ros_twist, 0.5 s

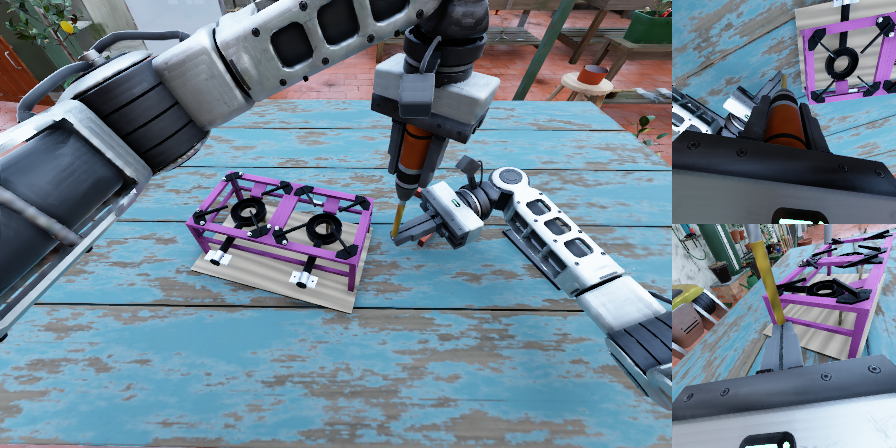R 405 -110 92, -34 91 -22, 94 35 -1, 2. L 400 -98 241, 0 -1 -100, 62 78 0, 34. Base. Head 0 50. Camera 118 -1 468, 64 0 -77, 0 -100 0

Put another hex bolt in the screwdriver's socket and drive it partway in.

right_twist: {linear: {x: 0.000, y: 0.000, z: 0.000}, angular: {x: 0.00, y: 0.00, z: 0.00}}
right_gripper: {position: 0.000}
left_twist: {linear: {x: 0.000, y: 0.000, z: 0.000}, angular: {x: 0.00, y: 0.00, z: 0.00}}
left_gripper: {position: 0.024}
cmd_vel: {linear: {x: 0.000, y: 0.000}, angular: {z: 0.000}}
head: {pan: 0.00, tilt: 0.00}
